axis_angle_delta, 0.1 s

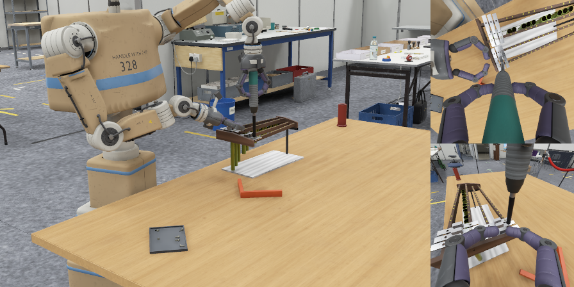R 400 148 179, 64 65 -41, 72 -70 0, 10, tips 0 -13 130, 0 13 131. L 438 165 282, 0 0 -100, 58 81 0, 24, tips 0 22 130, 0 -19 130. Base. Camera 1088 -1554 640, -40 87 -27, 91 41 -3

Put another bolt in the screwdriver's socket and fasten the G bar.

right position: 0.0 0.0 0.0; gripper: 1.0; index: 0.0 0.0 0.0
left position: 0.0 0.0 -0.3; rotation: 0.19 0.95 -0.24 0.1; gripper: 0.9; thumb: 0.0 -1.3 -0.6; index: 0.0 2.1 -1.2
base: 0.0 0.0 0.0
